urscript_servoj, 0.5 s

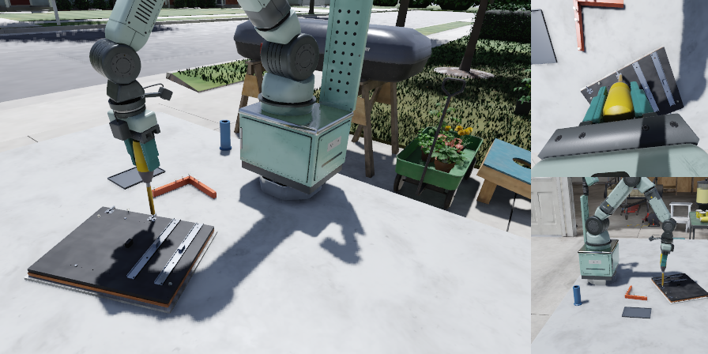R joints 13 35 -1 113 -4 39 -17, 402 -136 184, -14 -2 -99, -12 99 0, 40. Camera 778 489 527, -70 -53 -48, -61 79 3
servoj([0.2223, 0.6071, -0.0125, 1.9724, -0.0637, 0.6886, -0.3008])
rq_move(148)

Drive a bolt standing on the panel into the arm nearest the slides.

servoj([0.2214, 0.6134, -0.0124, 1.9757, -0.0634, 0.6790, -0.2996])
rq_move(175)
